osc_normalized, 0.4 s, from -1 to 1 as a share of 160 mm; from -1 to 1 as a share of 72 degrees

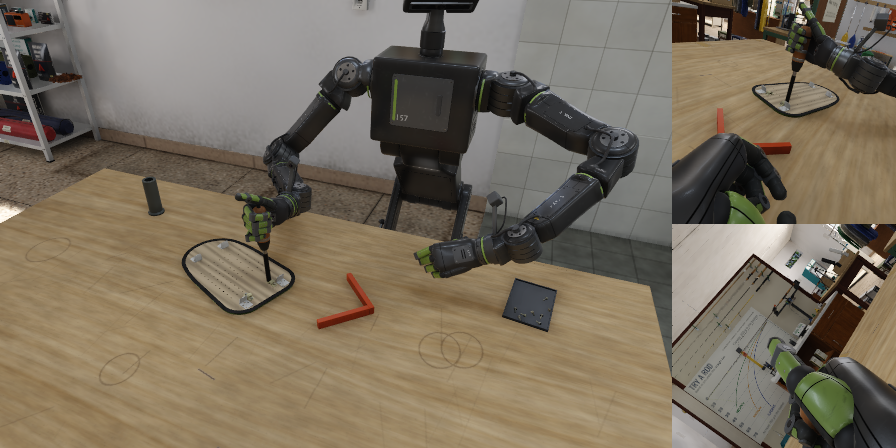R 632 -194 202, 81 57 13, 57 -82 9, 0, tips 66 95 80, 21 34 69, 5 30 61, -11 28 62, -29 44 74. L 438 120 83, -51 -58 -64, -70 71 -7, 3, tips 18 -34 106, 18 -60 108, 6 -43 74, -10 -40 66, -21 -39 60. Base. Camera 1330 255 728, -78 -32 -54, -38 93 0

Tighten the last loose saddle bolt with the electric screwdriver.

[0.000, 0.000, 0.000, 0.000, 0.000, 0.000, 1.00, 0.000, 0.000, 0.000, 0.000, 0.000, 0.000, 0.000, 0.000, 0.000, 0.000, 0.000, 0.000, 0.000, 0.000, 0.000, 0.000, 0.000, 0.000, 0.000, 0.000, 0.000, 0.94, 0.000, 0.000, 0.000, 0.000, 0.000, 0.000, 0.000, 0.000, 0.000, 0.000, 0.000, 0.000, 0.000, 0.000, 0.000, 0.000, 0.000, 0.000]
